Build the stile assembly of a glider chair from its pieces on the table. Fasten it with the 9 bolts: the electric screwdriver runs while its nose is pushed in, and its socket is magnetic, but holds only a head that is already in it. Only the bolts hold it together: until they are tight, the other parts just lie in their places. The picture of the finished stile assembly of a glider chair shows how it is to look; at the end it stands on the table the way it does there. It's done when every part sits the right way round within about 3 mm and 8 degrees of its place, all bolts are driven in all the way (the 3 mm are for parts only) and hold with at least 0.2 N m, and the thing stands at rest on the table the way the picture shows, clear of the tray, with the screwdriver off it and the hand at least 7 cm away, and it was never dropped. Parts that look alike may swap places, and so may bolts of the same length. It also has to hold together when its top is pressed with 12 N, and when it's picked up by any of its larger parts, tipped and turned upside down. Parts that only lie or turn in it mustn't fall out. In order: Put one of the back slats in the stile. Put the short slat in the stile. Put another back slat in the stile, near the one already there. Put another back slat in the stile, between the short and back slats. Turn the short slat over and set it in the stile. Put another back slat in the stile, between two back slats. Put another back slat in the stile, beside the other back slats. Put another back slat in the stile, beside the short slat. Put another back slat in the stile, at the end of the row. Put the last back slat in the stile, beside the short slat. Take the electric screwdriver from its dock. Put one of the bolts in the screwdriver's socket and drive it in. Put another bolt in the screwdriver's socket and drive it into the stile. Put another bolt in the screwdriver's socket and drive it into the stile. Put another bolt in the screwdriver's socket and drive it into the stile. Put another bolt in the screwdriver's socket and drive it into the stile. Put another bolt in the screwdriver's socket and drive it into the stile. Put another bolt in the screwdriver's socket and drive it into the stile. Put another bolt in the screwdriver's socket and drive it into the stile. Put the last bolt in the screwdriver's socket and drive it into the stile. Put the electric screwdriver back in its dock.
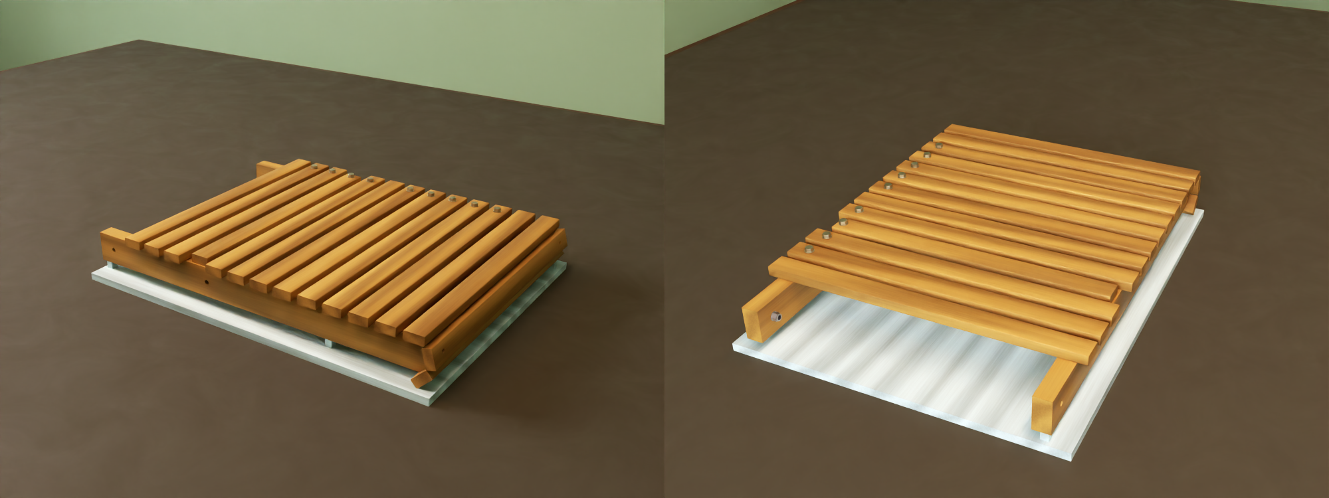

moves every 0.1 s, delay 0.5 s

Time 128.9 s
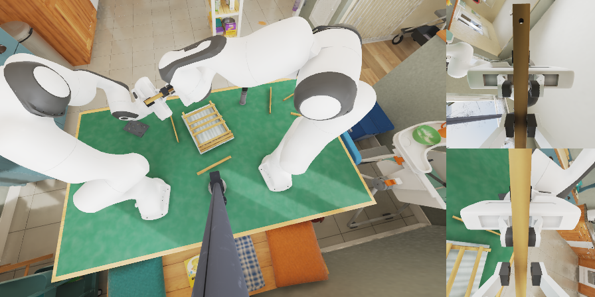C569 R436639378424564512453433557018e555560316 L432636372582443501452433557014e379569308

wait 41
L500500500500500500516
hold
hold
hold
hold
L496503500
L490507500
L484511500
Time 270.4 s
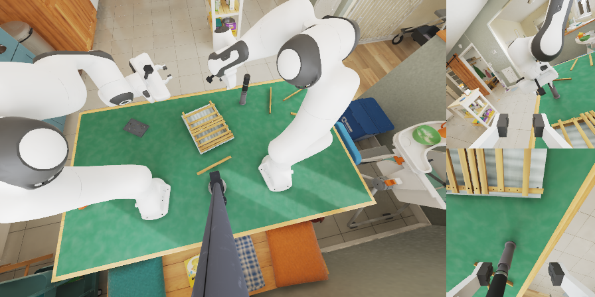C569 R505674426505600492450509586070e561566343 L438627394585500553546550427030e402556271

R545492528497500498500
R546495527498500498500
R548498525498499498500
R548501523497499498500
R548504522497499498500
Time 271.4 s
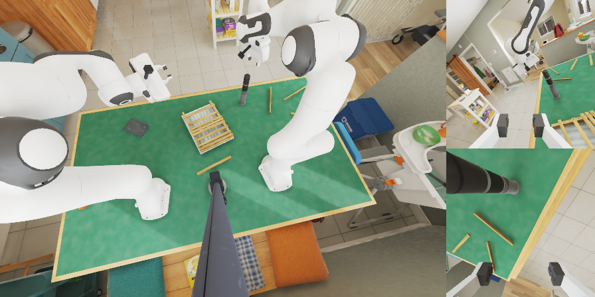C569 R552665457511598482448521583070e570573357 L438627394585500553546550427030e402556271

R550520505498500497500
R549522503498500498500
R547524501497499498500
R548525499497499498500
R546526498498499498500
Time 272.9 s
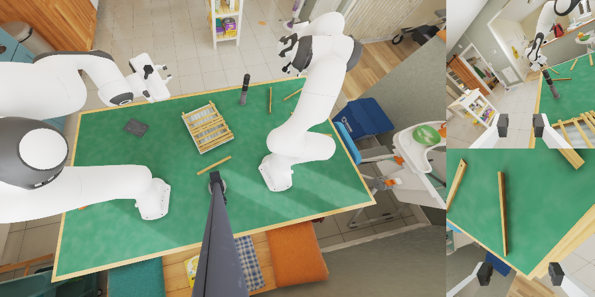C569 R626699463521593469446538576070e591596376 L438627394585500553546550427030e402556271

hold
hold
hold
hold
hold
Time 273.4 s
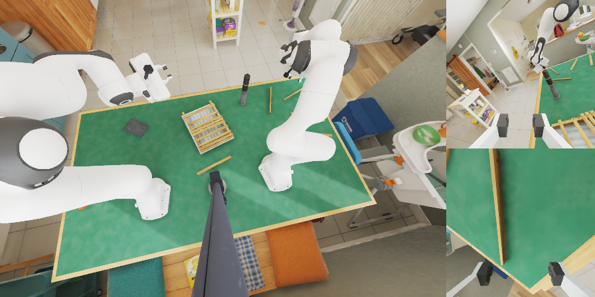C569 R629707462522592468446539575070e592599378 L438627394585500553546550427030e402556271

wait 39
R502500498502500501500
R504500494504500503500
R508500489507500505500
R509501485510500507500
R512501481513501509500
R514500478514501511500
R516500477515501511500
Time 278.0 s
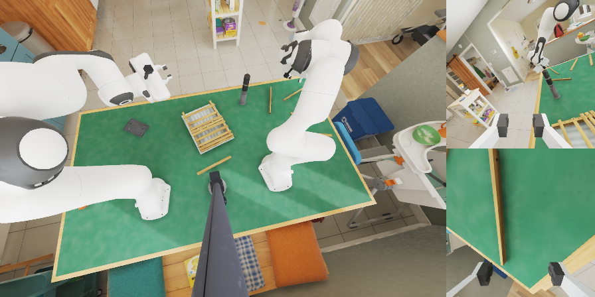C569 R630707461521594471446535576070e593597376 L438627394585500553546550427030e402557271

R515500477516501511500
R515500476515501511500
R516500476515501511500
R515500477515501511500
R514500478514501510500
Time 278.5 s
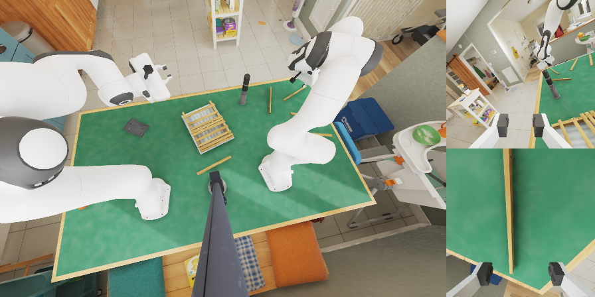C569 R636707451505600493443508582070e601586365 L438627394585500553546550427030e402556271

R513499481512501509500
R511500485510501508500
R508500489508500506500
R504500493505500504500
R503499496
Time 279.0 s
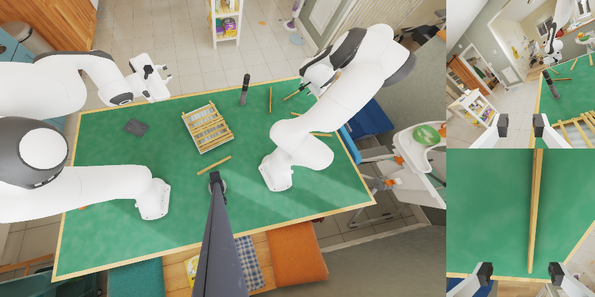C569 R644707439486597521446475580070e614581351 L438627394585500552546550427030e402556271

hold
hold
hold
hold
hold
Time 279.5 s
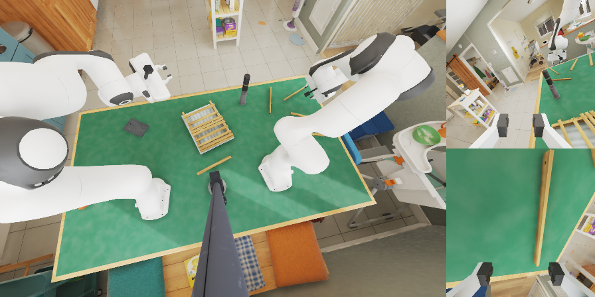C569 R648706434478592533449461577070e622581343 L438627394585500552546550427030e402556271

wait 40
R499500501
R497501504498500498500
R494501508494500496500
R490500514491500494500
R488500518489500492500
R485501521486499491500
R484500522485499489500
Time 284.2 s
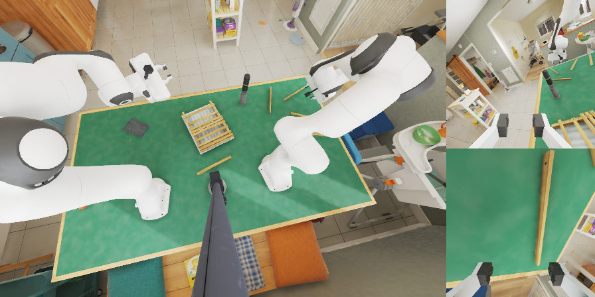C569 R648706434478592532449461577070e621581344 L438627394585500553546550427030e402556271

R484499523485500488500
R484500523485500489500
R485500523484500489500
R485501522484499489500
R484500522485499490500
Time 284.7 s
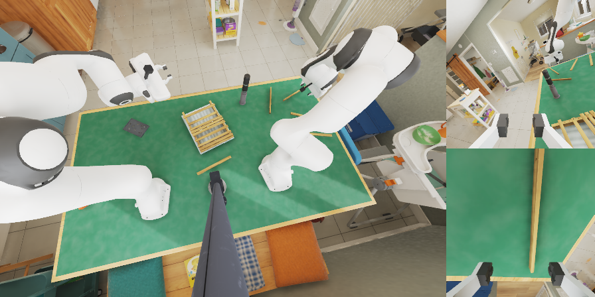C569 R642707443490599513445484582070e609582357 L438627394585500553546550427030e402556271

R486500520487499491500
R487499517489499492500
R490500513491500493500
R493500509494500495500
R496500505496500497500
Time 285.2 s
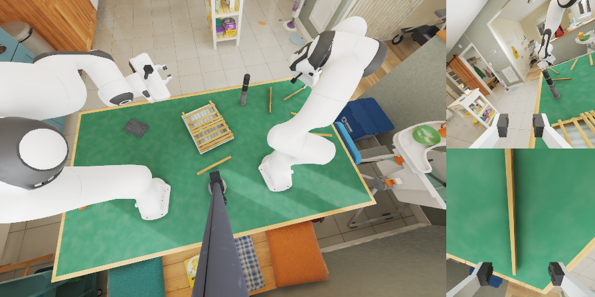C569 R634707454509598485445518582070e597590370 L438627394585500553546550427030e402556271

R498500503
hold
hold
hold
hold
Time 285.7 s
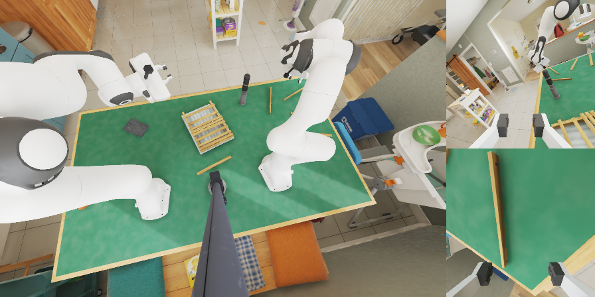C569 R629707461521593469448538577070e592598377 L438627394585500553546550427030e402557271

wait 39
R500500500500500500460
R498500496502500501460
R495501489504500503460
R491502478507500505460
R486504467510500507469
R482504459513500509500
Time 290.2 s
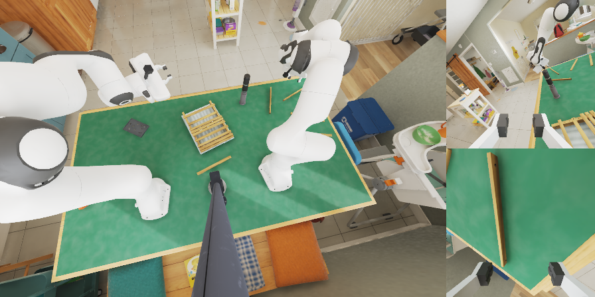C569 R628707462521592468448539576070e592599378 L438627394585500553546550427030e402556271

R481505455515501510500
R482506457514501510500
R485507464511501508500
R489512475507500506500
R494519486503500503500
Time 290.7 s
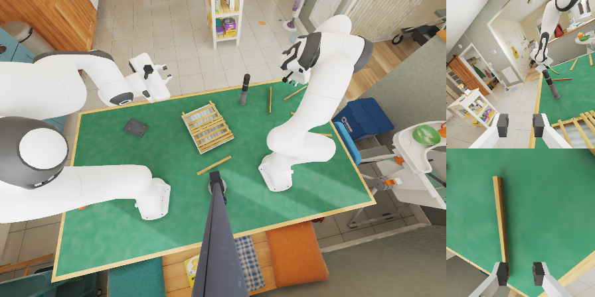C569 R622708449512598482445521581030e593585367 L438627394585500552546550427030e402556271

R498521494501500502500
R499517498
R500512500
R500509500
R500506500
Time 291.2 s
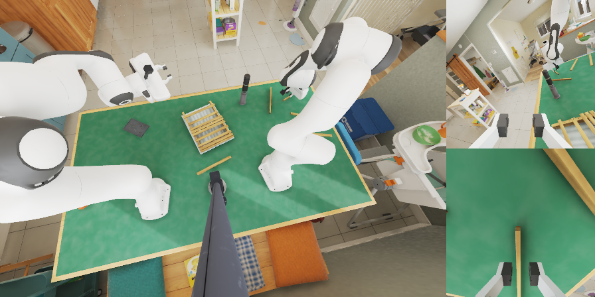C569 R616714433500600500445500583021e596577358 L438627394585500552546550427030e402556271

hold
R500500500
R500500500500500500479
hold
R500500500
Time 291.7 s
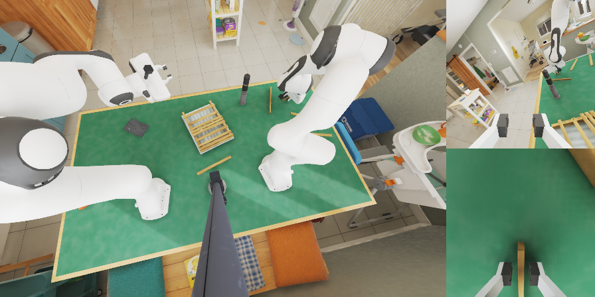C569 R615720432499600500445499583021e598581362 L438627394585500553546550427030e402556271

hold
hold
hold
hold
hold
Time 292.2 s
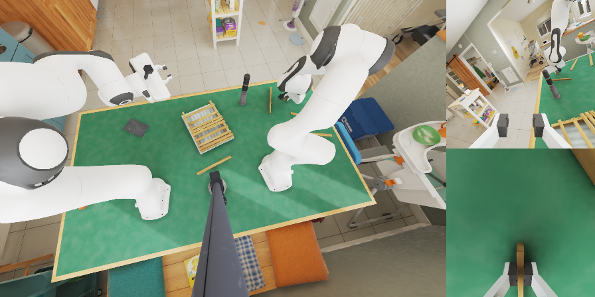C569 R615720433499600500445499583007e598581362 L438627394585500553546550427030e402556271

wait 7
R500494500 L503502502501501502500
R500487500e493491493 L508504505502502504500
R500479500 L515507510503504506500
R498475499 L521510515504505509500
R494471498499498500500 L527513518505507512500
R489470496498496501500 L531514520506508513500
R482466494496494502500 L532515522506508513500
R475462492495491503500 L533515522506508513500
R469457492495489503500 L533515521507509513500
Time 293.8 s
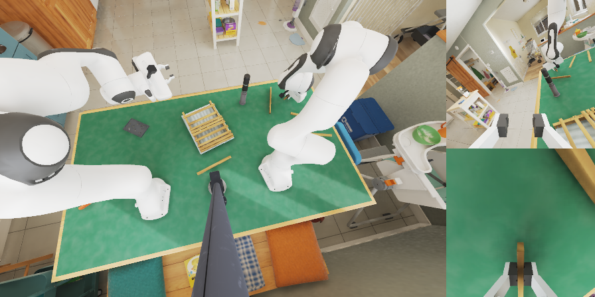C569 R615714432499600501445499583007e595576357 L442629397587504549539556427030e402557277

R468457491495489503500 L532515521507510513500
R467457491494489504500 L532515522507510513500
R466458490494489504500 L532515522507510513500
R464458490494488505500 L531514521506509512500
R463459489494487505500 L529513519506508510500
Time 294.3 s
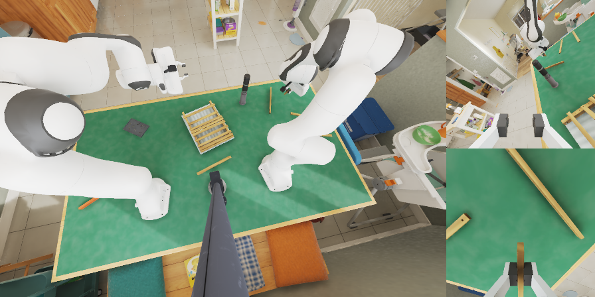C569 R606696429497600496436501576007e588566344 L459637408591520536512570430030e404560294

R462461489494487506500 L527512515505506507500
R462462488494487506500 L523512512503504505500
R461464488494487507500 L518509507
R459466487494486507500 L513506504
R457468487494486507500 L507503502
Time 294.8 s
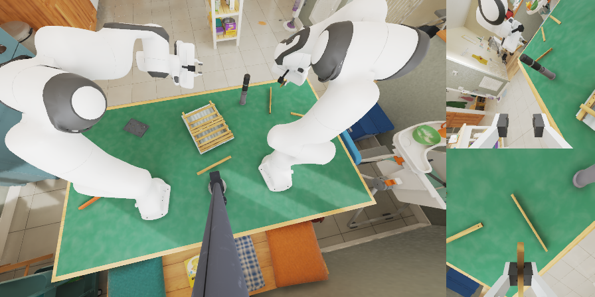C569 R588673424492599486421502561007e579559329 L476645419590538522482578440030e408567310

R455470486494486508500
R454473486494485509500
R452476486494485510500
R451480486494485511500 L500500500
R451483486494485511500
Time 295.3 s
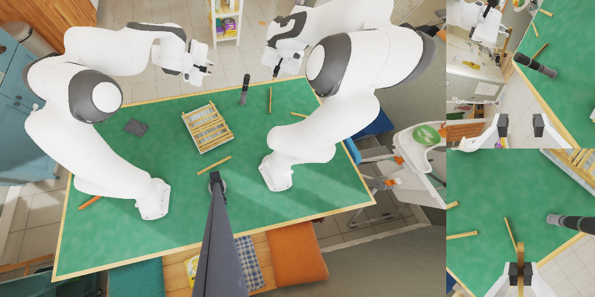C569 R567654417487596474408498539007e573557319 L486650424589542518474579444030e411571317

R451488486495485511500
R450491485495485512500
R451497485495486512500
R453501486496487512500
R459503488496488511500
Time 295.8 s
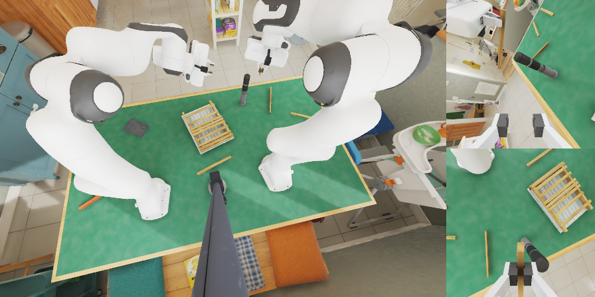C569 R543642409480590461402484514007e571557318 L486650424589542518474579444030e411571317

R466503491497491509500
R475503494498494507500
R483502495499496505500
R492502497
hold
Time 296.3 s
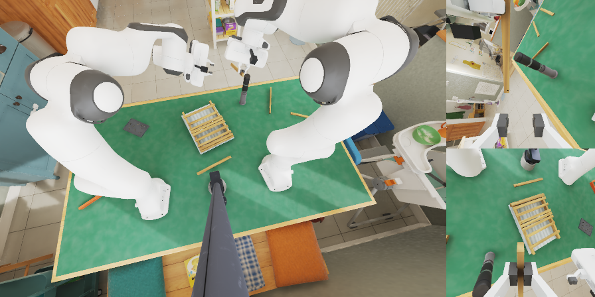C569 R517639402475582448407465490007e569558323 L486650424589542518474579444030e411571317

R500500500500500500500
hold
hold
hold
hold
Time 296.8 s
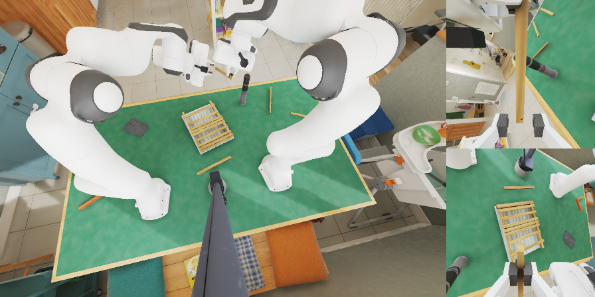C569 R508640399472578444412456483007e568559326 L486650424589542519474579444030e411571317

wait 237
R499499501500501500500 L497498499
R496498501500504499500 L490495498
R493496502499508498500 L481491497
R489493502499512498500 L475488495
R487491503500515497500 L473487494
R484489503500517496500 L472486494499500500500
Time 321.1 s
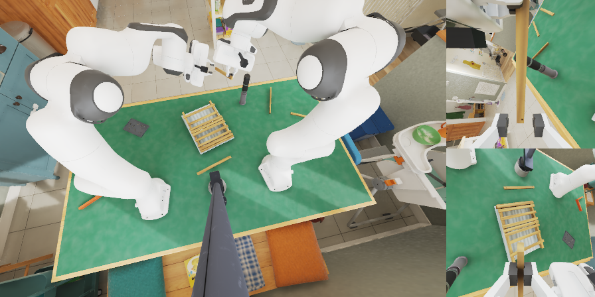C569 R508640399472578444412456483007e568559326 L486650424589542518474579444030e411571316

R484489504500519496500 L475487493496498500500
R485489504499519497500 L480488492492495500500
R486490504499519497500 L488491491490494501500
R486491504499519497500 L495495493489493501500
R487491504498519498500 L501497493489492500500
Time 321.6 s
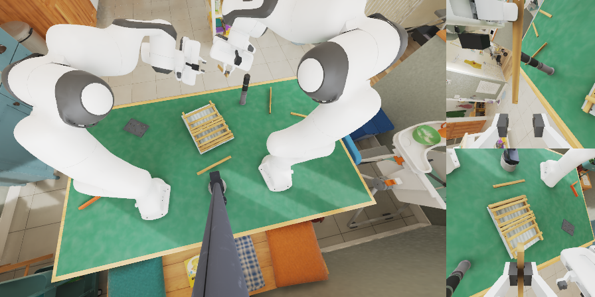C569 R502636400464579450408462505007e568558323 L473644421589542519475579443030e407566310

R488491504497519498500 L504499494489492500500
R489492505497519498500 L504499494489492500500
R489493505498519499500 L503499494488492500500
R490494505497519500500 L503497494489492500500
R491494506497519500500 L503498493489492500500
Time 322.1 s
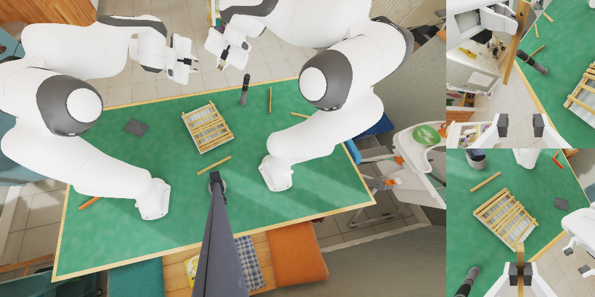C569 R494631403453580462414468539007e567558317 L467640417586546522482567428030e406563302

R493495506496518500500e496500491 L504499493489492500500
R493494506496518500500 L504498494490491500500
R494496506496519501500 L504499494490491500500
R495496506496519502500 L503499493489491500500
R495497506495518502500 L503498494490491499500
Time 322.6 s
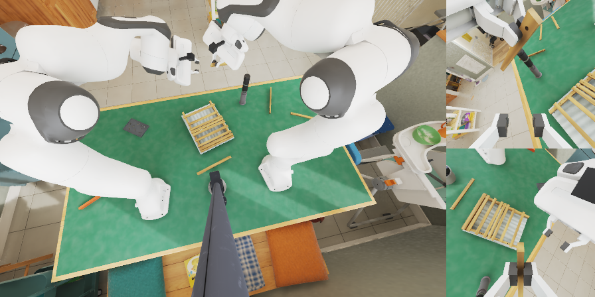C569 R488627406444579476433474569007e567557313 L469639414583551524495549413030e407561298

R497498507494518502500 L504498494490491499500
R498498507494518503500 L504499494490491500500
R499498507495518503500 L504497494490491500500
R499499506494518504500 L504498494490491499500
R500500507494518504500 L504499494490491499500
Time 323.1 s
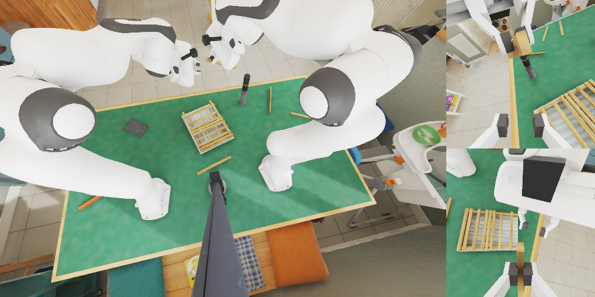C569 R485625409436576489461480590007e565557308 L471638410579555527511531406030e407560294

R501501508494517505500 L504499493490491499500
R502501507493517505500 L503498493491490499500
R502501507493517506500 L503498494491490499500
R503501508493516506500 L503498494491490499500
R504503508493516507500 L503498494491490499500
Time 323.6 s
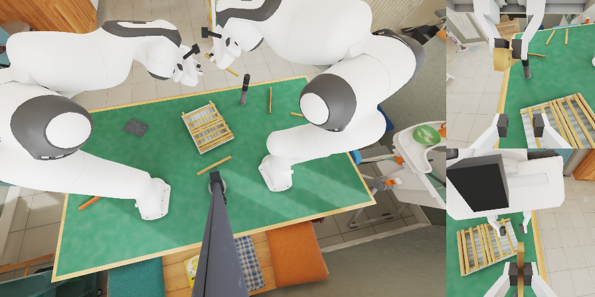C569 R485624413430572504495490599007e565557305 L473637407575559529528512405030e408559290

R505503508493516507500 L504498494491490499500
R506504508493516507500 L504499494491490499500
R507504509492516508500 L504499494491490499500
R508505509492515509500 L503498494491490498500
R509505509493515509500 L503499493491490498500
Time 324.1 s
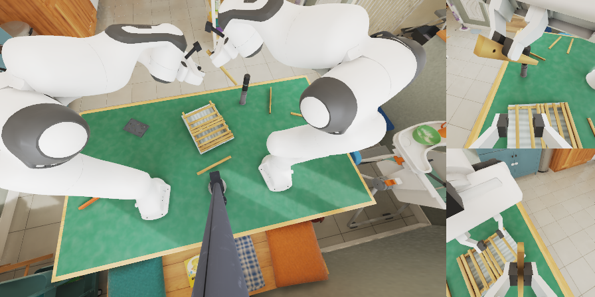C569 R486625417426565517526505596007e565557304 L475636404571563533545495411030e408558286

R510506510493515509500 L503499493491489498500
R510506510492515509500 L504498494492489499500
R511507510491514510500 L505499495492490499500
R512508509492513511500 L507503496492490498500
R514509509492513511500 L510508499494491498500
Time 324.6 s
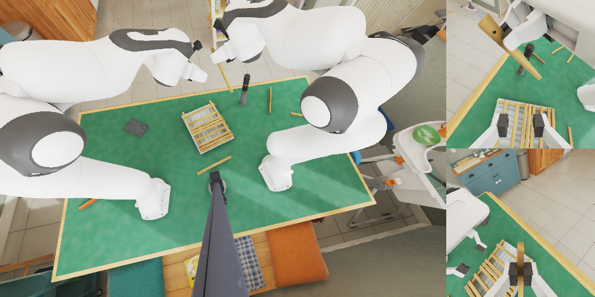C569 R490627422423556531551524583007e565557305 L476635400566567534561479424030e409558283

R514509510492513512500 L514513503496494499500
R514509511492513512500 L515515507497497500500
R515509511492512512500 L514517508498498500500
R514508509493511511500 L514516508
R512507508494509509500 L514517508
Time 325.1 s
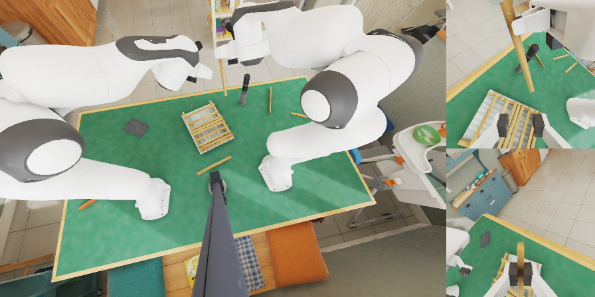C569 R497631427423547543563547562007e566557308 L480636398561570537574467441030e410558282

R508506506496507507500 L513515508
R506504504497505504500 L510512506
R503502502498503502500 L507508504
R502500501499501501500
hold
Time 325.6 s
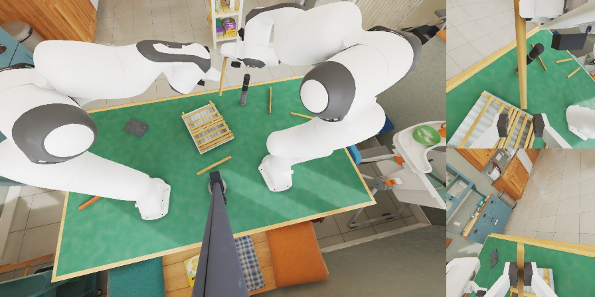C569 R504636432424537554562567540007e567557312 L487645402560571537576465445030e413561293

hold
hold
hold
hold
hold
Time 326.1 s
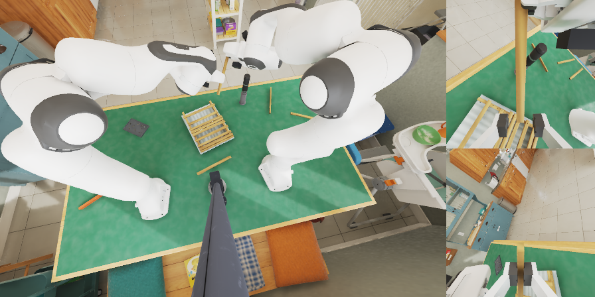C569 R506637434425536556561571535007e567557313 L491648404560571537576465445030e415562298

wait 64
L500500500500500500495
L503503502
L506507504
L510512506500501500505
L512514508
L511513507
L509510505500500500500
L506506504
R500500500 L505506503
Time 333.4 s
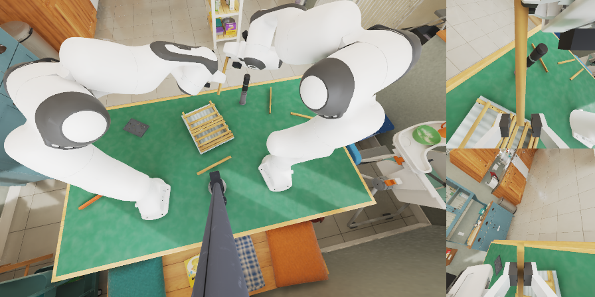C569 R506637433425536556561571535007e567557313 L493651406560571536575465444025e416564301

hold
hold
L500500500
L500500500500500500475
hold
